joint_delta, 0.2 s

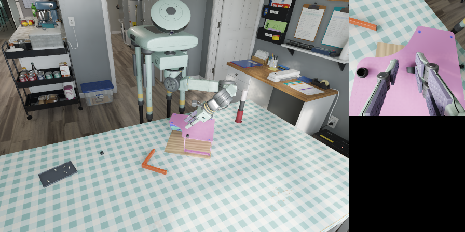R joints -43 95 75 90 45 103 63, 647 -112 156, -49 -40 -77, -79 57 21, 30. Torso joints 556. Base. Camera 1458 -608 777, -76 38 -52, 43 90 3

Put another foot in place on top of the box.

R496508505502491505516499 T498 B500500500
